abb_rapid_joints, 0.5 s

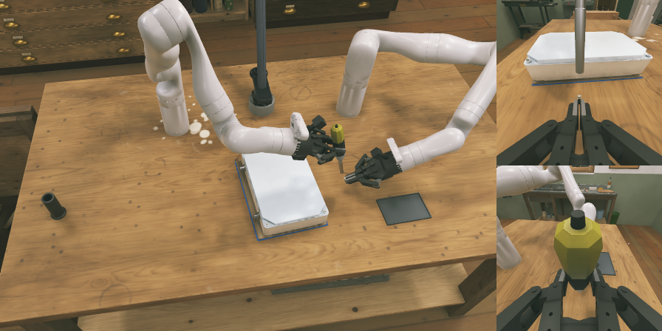R joints 11 41 -21 109 -91 49 -32, 422 139 233, -8 93 -36, 100 9 2, 32. L joints -61 78 -56 113 -1 37 115, 421 227 59, 0 -90 -45, -100 0 1, 2. Camera 1148 -213 1131, -61 8 -79, 14 99 0
T_ROB_R: MoveAbsJ [11.0,41.2,-20.7,109.3,-90.8,49.1,-31.7], vmax, fine, tool0;
T_ROB_R: g_MoveTo 32.3;
T_ROB_L: MoveAbsJ [-61.4,78.4,-55.7,112.5,-0.8,37.0,115.0], vmax, fine, tool0;
T_ROB_L: g_MoveTo 1.9;

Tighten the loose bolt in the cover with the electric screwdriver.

T_ROB_R: MoveAbsJ [11.9,44.6,-21.2,109.9,-95.2,48.4,-25.6], vmax, fine, tool0;
T_ROB_R: g_MoveTo 0.1;
T_ROB_L: g_MoveTo 0.0;
